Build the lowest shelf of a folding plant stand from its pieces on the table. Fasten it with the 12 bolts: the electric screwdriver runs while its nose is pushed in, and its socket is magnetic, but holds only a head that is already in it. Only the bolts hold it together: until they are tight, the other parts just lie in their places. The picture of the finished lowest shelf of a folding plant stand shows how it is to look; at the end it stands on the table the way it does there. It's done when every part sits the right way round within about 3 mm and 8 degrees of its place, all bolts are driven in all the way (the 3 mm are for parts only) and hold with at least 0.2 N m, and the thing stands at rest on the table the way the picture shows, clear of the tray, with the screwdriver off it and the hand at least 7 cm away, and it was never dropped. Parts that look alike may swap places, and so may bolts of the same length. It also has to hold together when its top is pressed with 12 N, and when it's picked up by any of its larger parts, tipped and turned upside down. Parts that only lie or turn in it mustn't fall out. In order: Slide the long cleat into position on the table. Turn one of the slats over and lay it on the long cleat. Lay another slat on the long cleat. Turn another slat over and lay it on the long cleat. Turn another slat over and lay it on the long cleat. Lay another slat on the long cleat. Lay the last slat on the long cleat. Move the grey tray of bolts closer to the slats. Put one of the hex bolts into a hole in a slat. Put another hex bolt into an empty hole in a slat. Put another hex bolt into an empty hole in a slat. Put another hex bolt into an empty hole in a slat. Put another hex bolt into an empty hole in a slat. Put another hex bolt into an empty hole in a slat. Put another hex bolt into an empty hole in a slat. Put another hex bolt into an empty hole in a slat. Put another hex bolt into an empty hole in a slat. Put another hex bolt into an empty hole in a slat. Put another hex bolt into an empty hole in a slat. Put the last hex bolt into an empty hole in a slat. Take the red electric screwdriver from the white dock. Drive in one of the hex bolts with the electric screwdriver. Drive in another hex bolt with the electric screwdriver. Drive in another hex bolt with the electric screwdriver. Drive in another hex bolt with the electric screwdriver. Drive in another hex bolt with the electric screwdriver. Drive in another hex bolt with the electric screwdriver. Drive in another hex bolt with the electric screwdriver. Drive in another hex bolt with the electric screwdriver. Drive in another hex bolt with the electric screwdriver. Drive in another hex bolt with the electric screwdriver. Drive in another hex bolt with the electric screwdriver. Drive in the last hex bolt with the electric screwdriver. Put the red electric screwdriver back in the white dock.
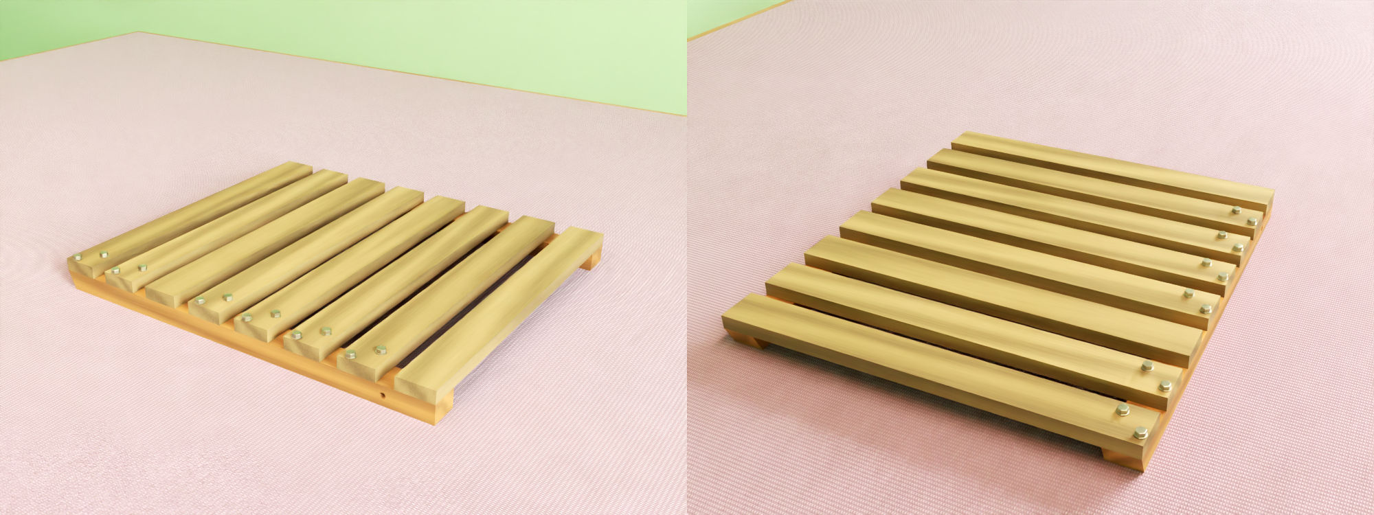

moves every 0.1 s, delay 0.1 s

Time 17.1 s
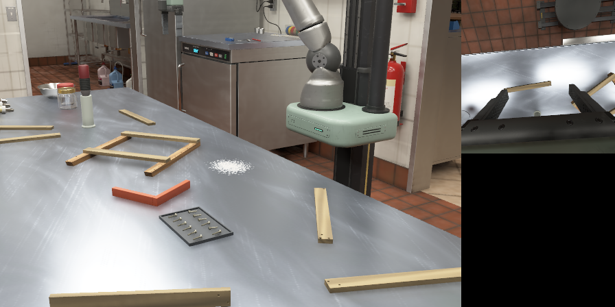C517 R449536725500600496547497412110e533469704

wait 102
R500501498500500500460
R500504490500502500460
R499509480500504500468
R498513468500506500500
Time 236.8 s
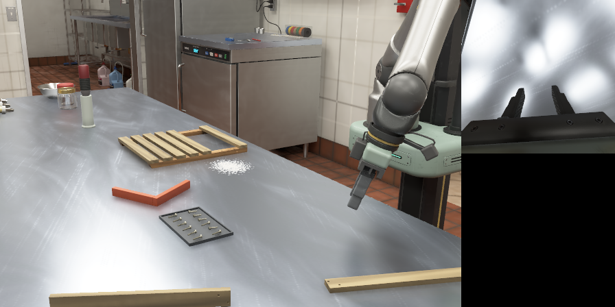C517 R562600482465594507470496405048e617490544

R529500458501489504500
R529500457500489504500
R530500458500489505500
R530501459500489505500
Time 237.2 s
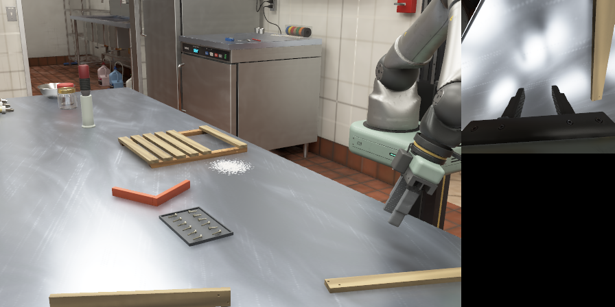C517 R576600464458591501487496401048e625499538

R530504459499489505500
R527505462499490505500
R525505466500491504500
R518504473500492503500
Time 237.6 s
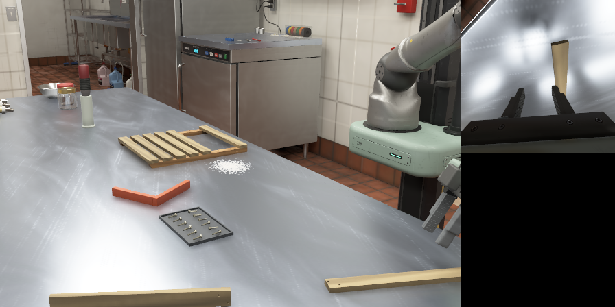C517 R590602446452587494504495400048e632511532

R513503481499494502500
R508502489499497501500
hold
R500500499
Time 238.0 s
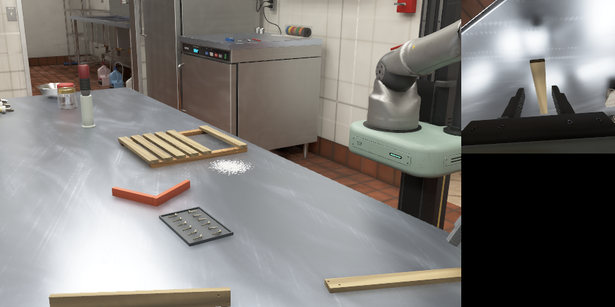C517 R596603438449586490512495401048e634518529

hold
R500500500
hold
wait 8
R500505500
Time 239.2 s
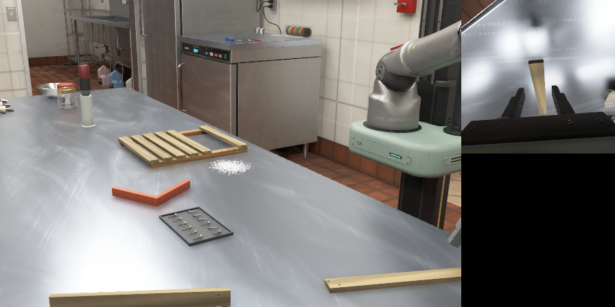C517 R596603437450586489512495401048e634519529

R499513500500499500500
R498518499
R498517499500499500500
R499514500
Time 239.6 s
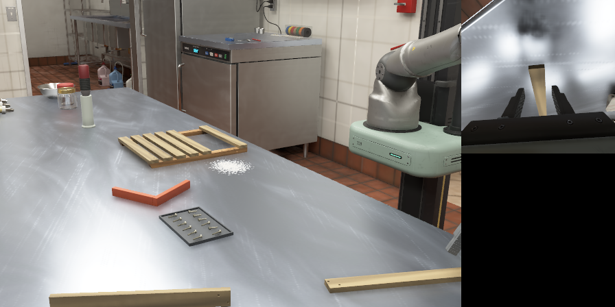C517 R596607437450586489513495401048e633521528

R500510500
R500506500
hold
hold
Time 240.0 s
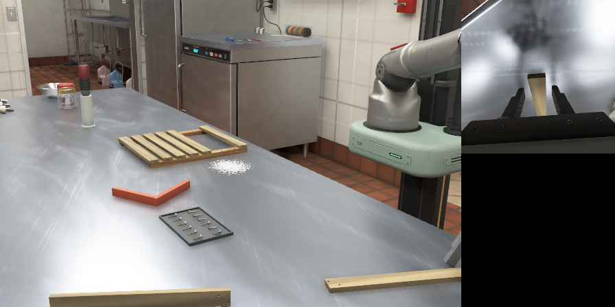C517 R596612437450586489514495401048e633524527

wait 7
R500500500500500500460
R500500500500500500460
R500500500500500500460
hold
hold
hold
R500500500500500500490
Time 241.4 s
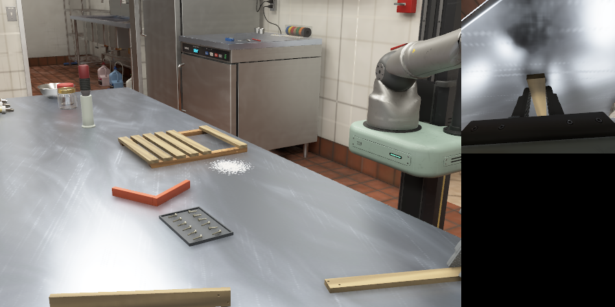C517 R596612437450586489514495401026e633523527

R500500500500500500490
R500500500500500500490
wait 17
R500499500
R500491500
R498482501
R488474503502498499500
R474472506505497499500
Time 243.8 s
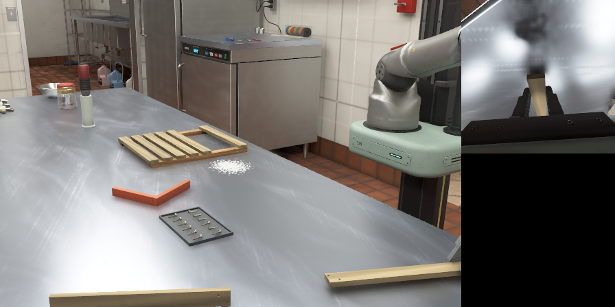C517 R595609437450586489514495401026e633521528

R462474511508496498500
R457479514510495497500
R453481516511495496500
R452482517510494496500
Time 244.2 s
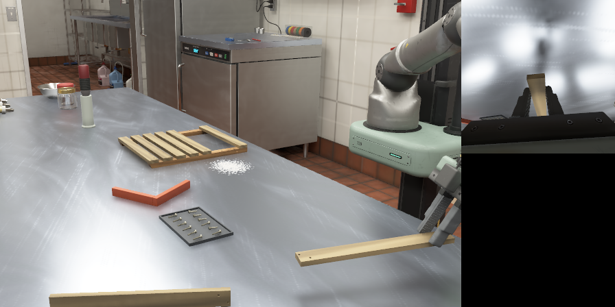C517 R581598442453588495520505402026e623514529

R454482518509494496500
R455482520509494495500
R456483521509494494500
R456483522509494494500
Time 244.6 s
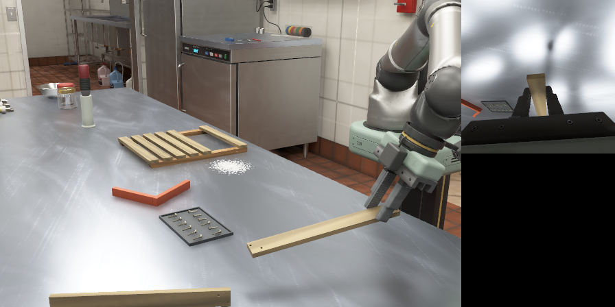C517 R560590451460591504530518406026e608510531

R457483523508493494500
R457481524507493493500
R457481526507494493500
R458483527506493493500
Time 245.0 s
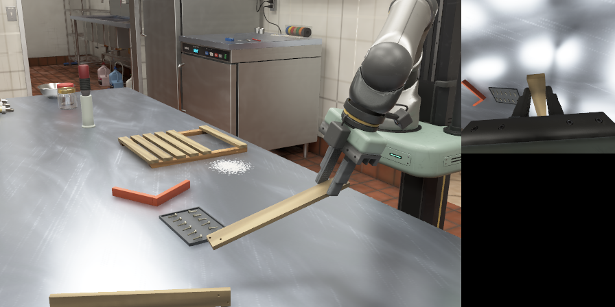C517 R542582461468594512542525413026e594508535

R459482528506493492500
R460481529505493492500
R461485531504492492500
R463485533504492491500
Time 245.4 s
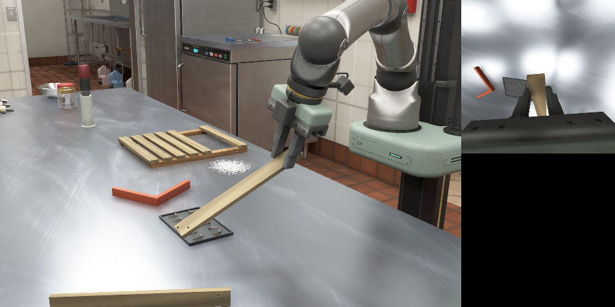C517 R523574474478596518554527421026e580508540

R464485535503493491500
R465486535502492491500
R467485536501492491500
R467489538501492490500
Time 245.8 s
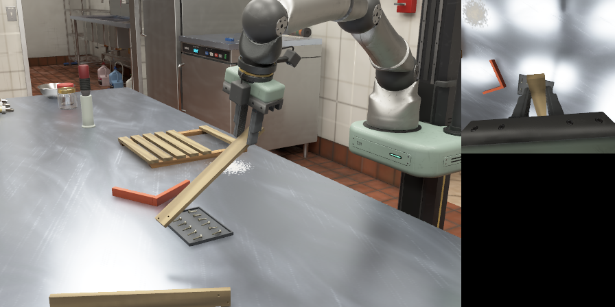C517 R508567490489597520568522429026e568508547

R468490540501491490500
R469491540500491491500
R471494542498491491500
R471496544497491491500
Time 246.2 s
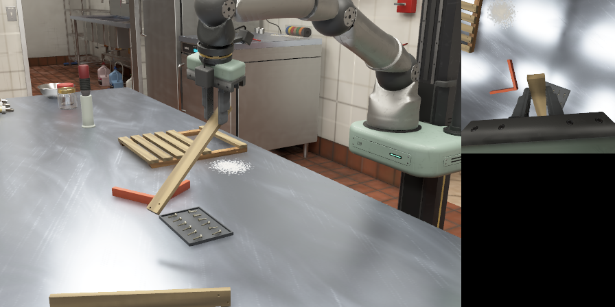C517 R494561508502598520579511440026e556511556

R473497545497491491500
R476500545496491491500
R477502546495491492500
R477503546495491492500
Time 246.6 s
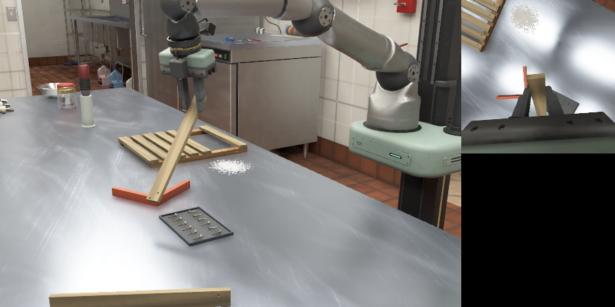C517 R482560528513598516587496451026e546511567

R478506546494491493500
R480507546493491493500
R482507548492491494500
R483511549492490494500
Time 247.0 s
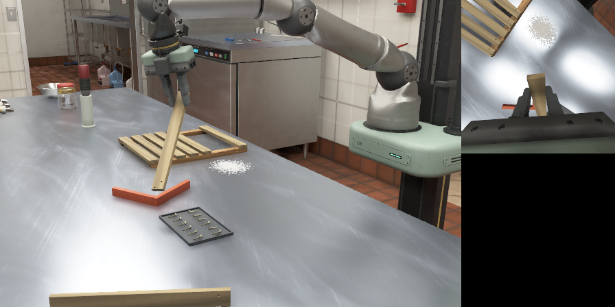C517 R472561550523597509592482465026e538513580

R486512549492490495500
R486514548491491496500
R488515548491491497500
R490515549490491497500
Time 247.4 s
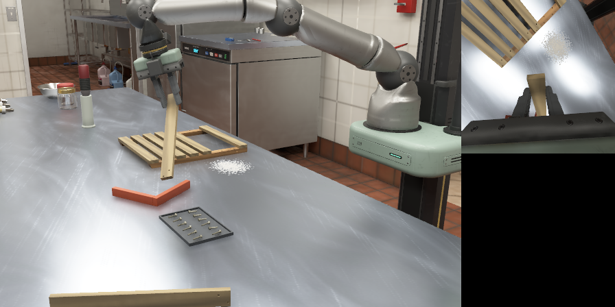C517 R465567572530595500594471483026e532514594

R492516548490491498500
R492519548490492499500
R495519547490492499500
R498519549489491500500
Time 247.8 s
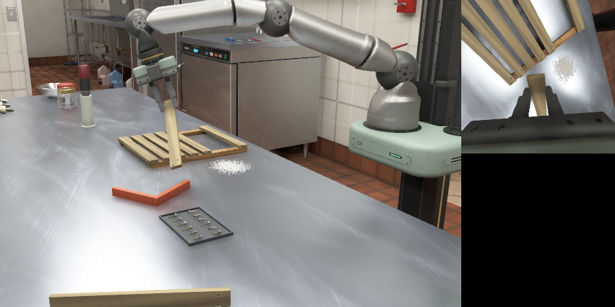C517 R461574594534594490594466500026e529516609

R499518548489491501500
R499518546489492502500
R501519545489492502500
R504519547489492503500
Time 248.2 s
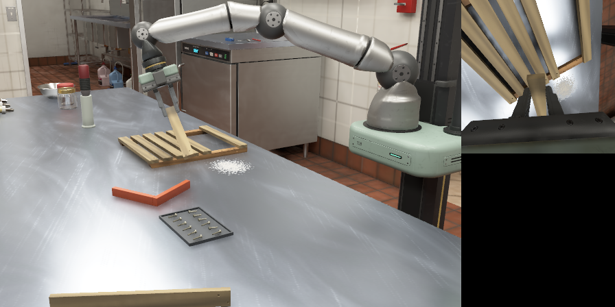C517 R460583616535591479593469519026e528518624

R506520548489492504500
R507519547489492505500
R507516547489492506500
R508513546490492506500
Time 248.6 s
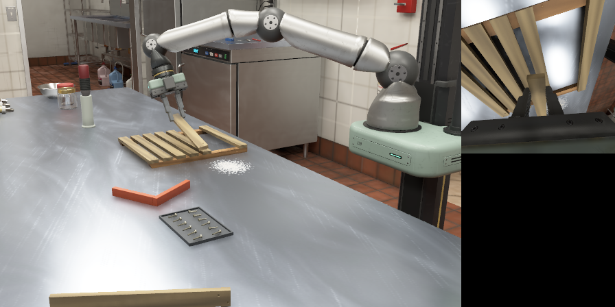C517 R462591634534589469591477533026e530522640

R508510541491493505500
R507509533493494504500
R504511522495497503500
R502514512497498502500
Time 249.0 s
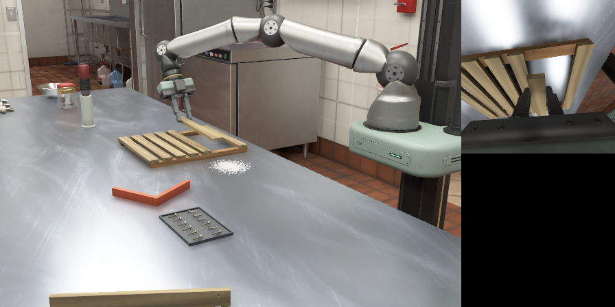C517 R465598654530586460588490546026e532527652

R500515505
R500515502
R500510500
hold
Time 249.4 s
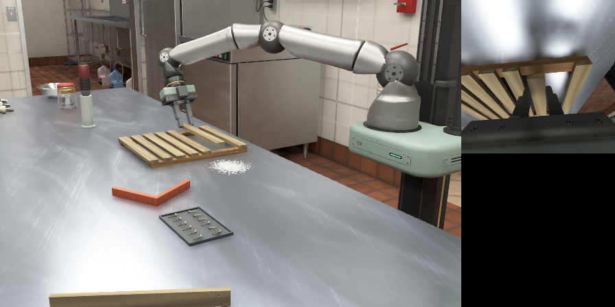C517 R465604659529586458587495549026e532532655

hold
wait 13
R500501500
R499503500500501501500
R499505500
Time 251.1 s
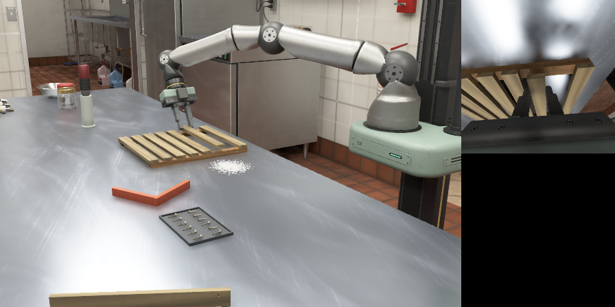C517 R465606659529586458587494549026e532532655

R499505500
R500504499
R500503500
R500502500
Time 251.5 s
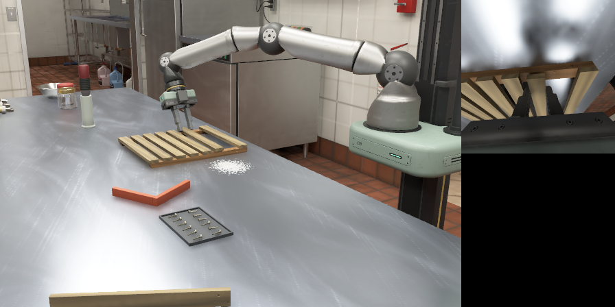C517 R465608658528586458587495548026e532532655

R500502500
R500502500
R500502500
hold
